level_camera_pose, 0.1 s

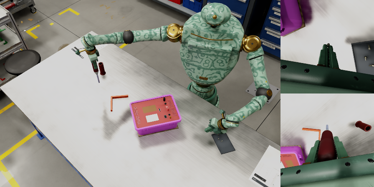R -380 1210 1286, 0 100 1, -39 -1 92, 35. L 346 1447 892, -54 81 22, 77 59 -24, 2. Base. Camera 1521, -4 76 64, 100 6 0
R405802571500600501461499592035 L586862473446581522577559476002 B500500500

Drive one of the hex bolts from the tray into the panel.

R405802572500600500461499592022 L583861476441577522580559510000
